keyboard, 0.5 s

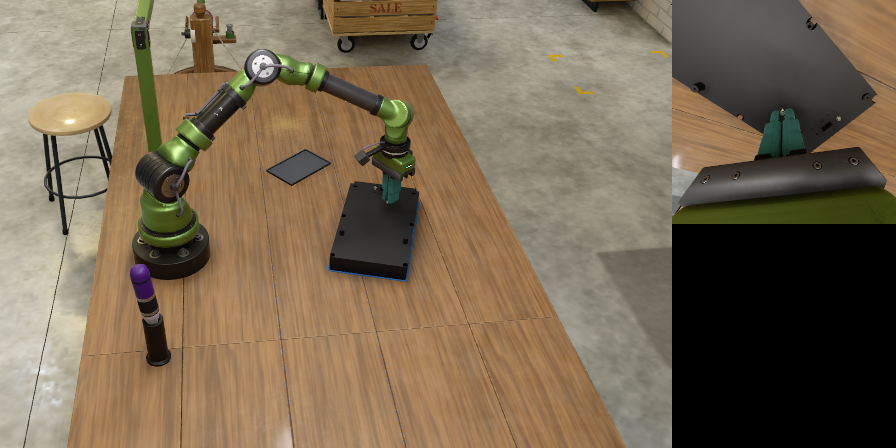R 160 1060 1494, 0 100 0, -65 0 76, 6. Camera 1902, 2 61 79, 100 -3 0

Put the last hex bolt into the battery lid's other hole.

> d21 f1 w75 x6
